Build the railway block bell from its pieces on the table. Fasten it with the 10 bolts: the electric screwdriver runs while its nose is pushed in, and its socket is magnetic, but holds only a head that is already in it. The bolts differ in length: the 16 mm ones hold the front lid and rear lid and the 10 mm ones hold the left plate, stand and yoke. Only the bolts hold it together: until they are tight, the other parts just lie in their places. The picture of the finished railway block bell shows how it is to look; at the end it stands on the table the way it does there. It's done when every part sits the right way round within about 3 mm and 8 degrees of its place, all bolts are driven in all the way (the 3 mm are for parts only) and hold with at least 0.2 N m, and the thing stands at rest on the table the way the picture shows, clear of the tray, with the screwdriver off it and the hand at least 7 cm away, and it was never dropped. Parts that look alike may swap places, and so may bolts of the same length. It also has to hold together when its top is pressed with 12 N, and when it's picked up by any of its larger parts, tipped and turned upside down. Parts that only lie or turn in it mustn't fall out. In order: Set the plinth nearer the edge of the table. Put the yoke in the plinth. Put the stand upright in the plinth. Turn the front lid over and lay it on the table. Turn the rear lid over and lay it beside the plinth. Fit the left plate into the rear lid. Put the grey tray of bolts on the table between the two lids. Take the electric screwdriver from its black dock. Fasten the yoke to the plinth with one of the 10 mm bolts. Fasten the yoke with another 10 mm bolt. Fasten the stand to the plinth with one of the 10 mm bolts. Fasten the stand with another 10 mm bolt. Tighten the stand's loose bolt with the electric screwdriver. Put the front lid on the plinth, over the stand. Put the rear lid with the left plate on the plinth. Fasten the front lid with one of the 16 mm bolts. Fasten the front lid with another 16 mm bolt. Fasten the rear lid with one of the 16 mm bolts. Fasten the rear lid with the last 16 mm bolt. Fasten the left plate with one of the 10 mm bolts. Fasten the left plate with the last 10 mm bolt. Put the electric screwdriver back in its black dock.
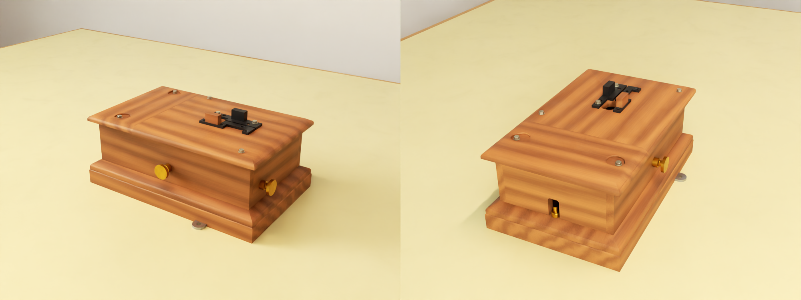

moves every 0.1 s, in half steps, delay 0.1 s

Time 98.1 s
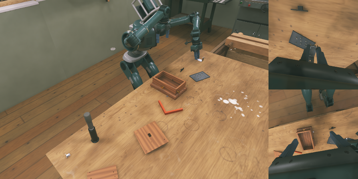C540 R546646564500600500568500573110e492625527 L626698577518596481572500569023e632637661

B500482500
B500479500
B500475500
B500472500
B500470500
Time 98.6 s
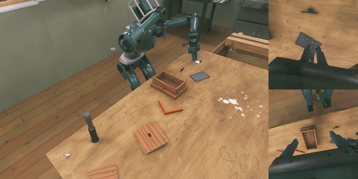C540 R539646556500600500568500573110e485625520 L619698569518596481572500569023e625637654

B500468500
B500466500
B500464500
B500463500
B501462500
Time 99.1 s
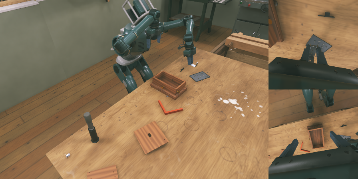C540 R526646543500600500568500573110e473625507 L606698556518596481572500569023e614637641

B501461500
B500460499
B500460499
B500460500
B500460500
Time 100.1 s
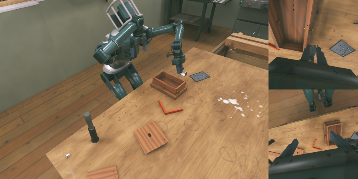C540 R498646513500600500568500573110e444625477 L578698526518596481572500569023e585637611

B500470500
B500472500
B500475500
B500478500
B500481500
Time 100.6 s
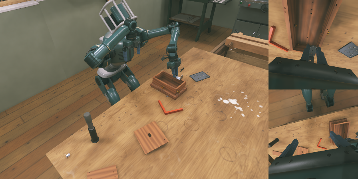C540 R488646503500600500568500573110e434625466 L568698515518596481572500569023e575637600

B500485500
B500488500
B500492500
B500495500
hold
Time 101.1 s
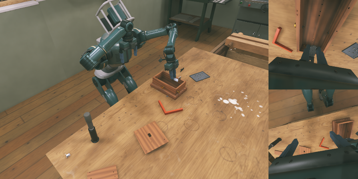C540 R483646498500600500568500573110e428625460 L563698510518596481572500569023e569637594

hold
hold
hold
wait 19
L500508500
L500520500
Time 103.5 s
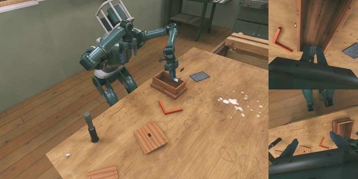C540 R483646498500600500568500573110e428625460 L563698510518596481572500569023e569637594

L500542500
L502560501
L502564501
L500556500
L500542500
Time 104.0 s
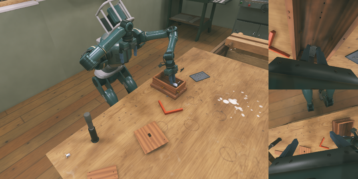C540 R483646498500600500568500573110e428625460 L563710510518596481572500569023e570642593

L500526500
L500512500
hold
hold
hold
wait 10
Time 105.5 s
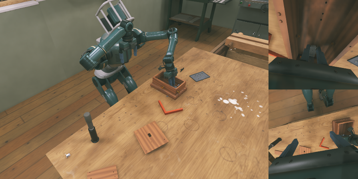C540 R483646498500600500568500573110e428625460 L563715510518596481572500569023e571646592

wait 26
L500502500
L500506500
L499510502
L499510502
L500510500
L500508500
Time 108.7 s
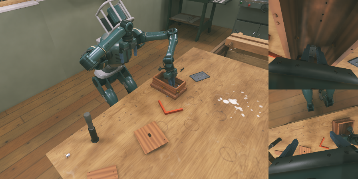C540 R483646498500600500568500573110e428625460 L563717511518596481572500569023e571646592

L500506500
hold
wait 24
L500504500502500501515
L500504500502500501508
hold
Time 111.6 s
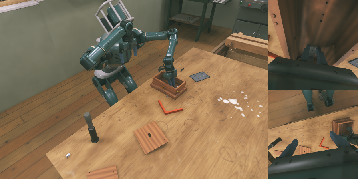C540 R483646498500600500568500573110e428625460 L563718511518596481572500569028e571647592

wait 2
L500500500
L500498500
L499492502
L496484505
L495474506
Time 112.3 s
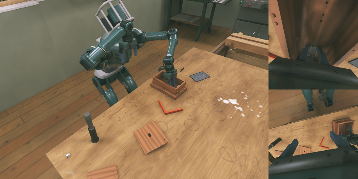C540 R483646498500600500568500573110e428625460 L563718511518597481572500569031e571647592

L495466506
L495452506e497472512
L494442504
L497446503
L500456500
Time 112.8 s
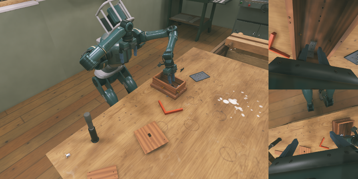C540 R483646498500600500568500573110e428625460 L562707512518596481572500569031e570641594

L501470498
L500482500
hold
hold
hold
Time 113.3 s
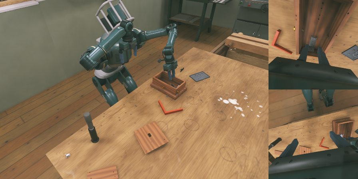C540 R483646498500600500568500573110e428625460 L562700512518597481572500569031e570638595

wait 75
B500499500
B500496500
B500491500
B500485500
B500480500
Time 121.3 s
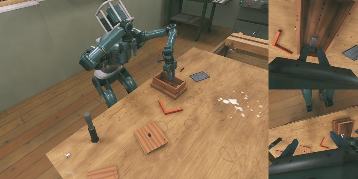C540 R482646497500600500568500573110e427625459 L561700511518597481572500569031e568638594

B500476500
B500472500
B500469500
B500466500
B500464500
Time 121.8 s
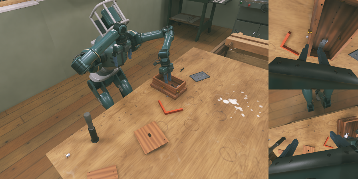C540 R473646487500600500568500573110e418625449 L552700502518597481572500569031e559638584

B501462500
B501462500
B500462500
B500463500
B500465500
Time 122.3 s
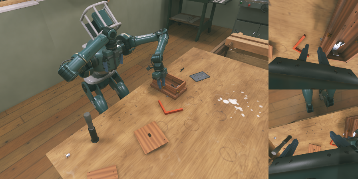C540 R459646473500600500568500573110e404625435 L538700487518597481572500569031e546638570

L501500498 B500468500
B500471500
B500475500
B500478500
B500483500
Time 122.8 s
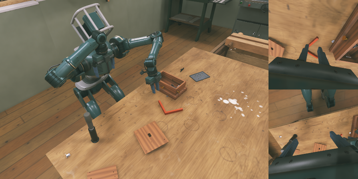C540 R448646461500600500568500573110e393625423 L527700475518597481572500569031e534638558

B500488500
B500494500
hold
hold
hold
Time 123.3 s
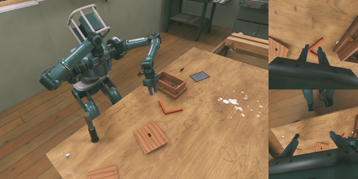C540 R444646457500600500568500573110e389625419 L523700471518597481572500569031e531638554

hold
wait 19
R500500500500500500496
R494502493500504500500
R489506482500508500484e473498497
R477512463500516500500e446496498
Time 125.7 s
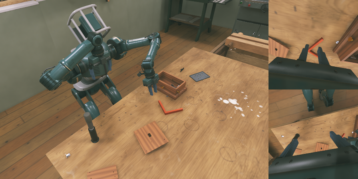C540 R444646456500600500569500572110e389626419 L523700471518597481572500569031e531638554

R466516449500522500469e428494500
R458518437500528500500e415496503
R455520429500532500460e413496509
R455520425500532500500e415500512
R453520424500532500465
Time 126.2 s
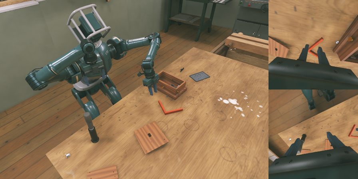C540 R435650442500600500583500556086e370625419 L523700471518597481572500569031e531638554

R452522426500532500500
R452524426500534500474e447536500
R449524420497536501500
R445524414497538501485
R443528408500538500500
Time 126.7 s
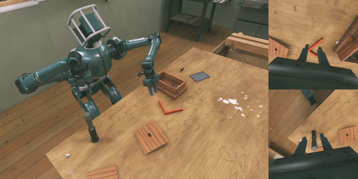C540 R422656422500600500596499528042e354632420 L523700471518597481572500569031e531639554

R444528411500538500500
R443528413500540500500e466530507
R443528413499540502500
R442526410497538501500
R442526410497538501500
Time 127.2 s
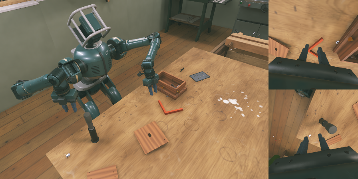C540 R407663398501600501600499492035e344642421 L523700471518597481572500569031e531638554

R446530412500540500500
R448536417500542500500
R458554433499542502500
R469574451497542501500
R485592471497542501500e481522507
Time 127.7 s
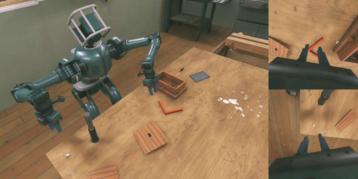C540 R393673377500600501590500457035e341647422 L523700471518597481572500569031e531638554

R497604488498542499500
R503608499498540499500
R500608500500538500500
R500600500500534500500
R500592500500530500500
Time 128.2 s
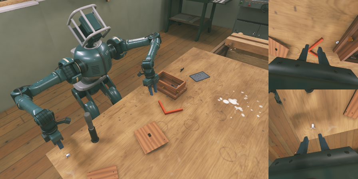C540 R391703373500600500566500425035e336655423 L523700471518597481572500569031e531638554

R499578502498522499500
R499562502498514499500
R500542500
R501526498
R500512500
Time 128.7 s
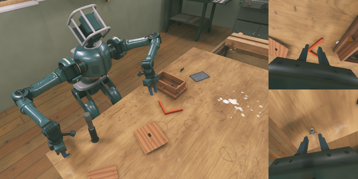C540 R391719373500600500554500416035e336657423 L523700471518597481572500569031e531638554

hold
R500500500
hold
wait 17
R500506500
R499514502
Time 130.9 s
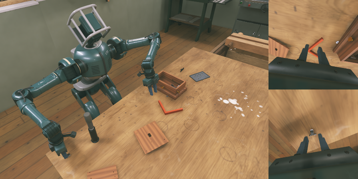C540 R391721373501600500554499416035e336657423 L523700471518597481572500569031e531638554

R498522504
R498528504
R499524502
R500516500
R500508500
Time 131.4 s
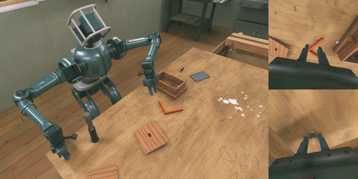C540 R391726374500600500554500416035e336658423 L523700471518597481572500569031e531638554

hold
hold
R500500500500500500465
hold
hold
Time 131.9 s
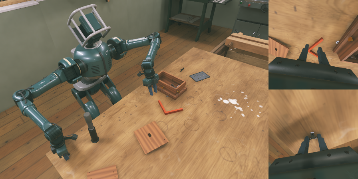C540 R391727374500600500554499416027e336658423 L523700471518597481572500569031e531638554

hold
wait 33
R500494500 L498498499500502500500
R500482500 L496496498499504497500
R500466500 L494492499497508497503
R500448500 L489486500496514494500
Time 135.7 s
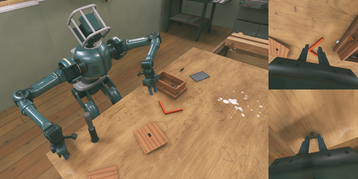C540 R391724374501600500554499416027e336658423 L522699471519596480574500568031e531638554

R500436500 L486480498495520491494
R500430500 L479474497495526487500
R500430500 L476468496494530484496
R500428500 L471462496492534483500
R500430500e505482498 L469462495492538483497
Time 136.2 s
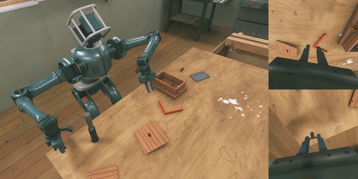C540 R391707374501600500554499416027e335657424 L517693470523593471586494550025e530635556

R500430500 L468462494490538482500
R501430498 L468462494490538482500
R501430498 L469462495492538483500
R504430502 L469460495493536481497
R505432504502498501500 L468462494492536479500
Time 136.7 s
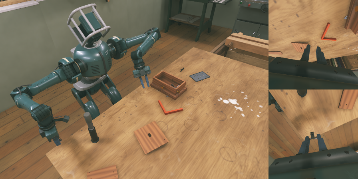C540 R391688374501600500554499416027e337652423 L509683469525586456596481519019e530631559

R513434510503494499500e518474495 L468462494494534475500
R522440519503490497500 L469462495494532473500e487478505
R533448528503486497500 L469460495493532473500
R543460535503480497500 L469458495493532473500
R557468543506476496500 L469462497493530471500
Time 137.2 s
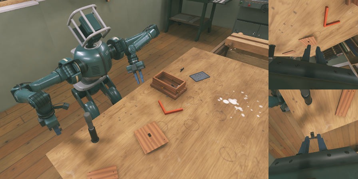C540 R397673379502600502561500421027e341646421 L501672468529576442591459491019e527626561

R566468552507470494500 L469460497493530471500
R574466560508468493500 L469460495493530471500
R580464565508466493500 L469460495493530471500
R581464568510464493500e545464492 L467460496494528469500
R583464568510464493500 L469460497494526469500
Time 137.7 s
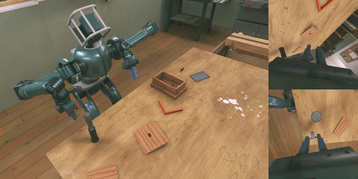C540 R415664394505599509581501442027e350640419 L493662466531564430571436472019e525621562

R581462568509464491500 L469460497495526467500e482470501
R583464568509464491500 L469460497496524465500
R583464568509464491500 L469460497495520463500
R583464568507464490500 L469460497495520463500
R583464568506464487500e564470505 L471460496494520464500
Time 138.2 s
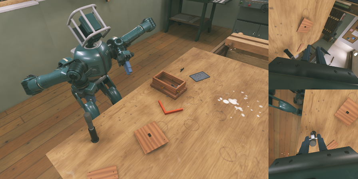C540 R437654412508598519596498472027e364631417 L484651466533551421540416463019e520613561

R583462568507466485500 L469460497494520464500
R584460567507466485500 L469462497496518465500
R582460566507466485500 L473464497497516468500
R582462566507466485500e576474517 L478472495496514474500e482478501
R582462566506466487500 L482478492495512476500
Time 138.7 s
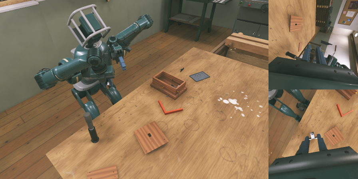C540 R459644430512595528599487503027e383624419 L477641464533537413505408462019e514607561

R577466563506468487500 L488486483497510481500
R568476557505472489500 L496494474498508486500
R555494549504478491500 L502500470499504493500
R539518540502486495500 L505506474500502496500
R523530528502492496500 L505504478
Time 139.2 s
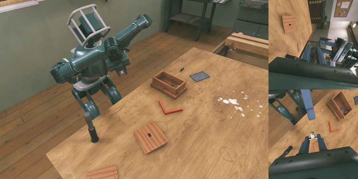C540 R477638445512593535594477527027e402620425 L475639459532531410490407464019e512605558

R510528516 L504504486
R504516506 L503502493
R499506502
hold
hold
hold
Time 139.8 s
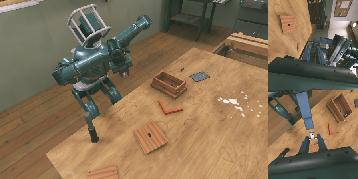C540 R479643448513593536593476529027e403623424 L476640456532531410490407464019e512606555

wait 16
L501500498
L504502491501500498500
L506506481500500496500
L510510469
L511512466
L510508474
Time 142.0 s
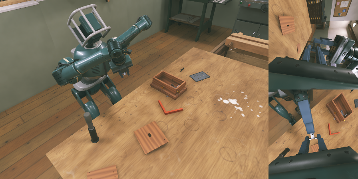C540 R479643448513593536593476529027e403623424 L477641453532530410488407464019e512607553

L507504485
L502502495
hold
hold
L500500500500500500481
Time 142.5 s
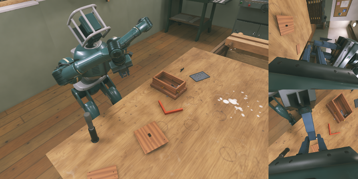C540 R479643448513593536593476529027e403623424 L478642449532530410488407464019e512609550

hold
hold
L500500500
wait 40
R500500500500500500515
R500500500500500500507
hold
hold
hold
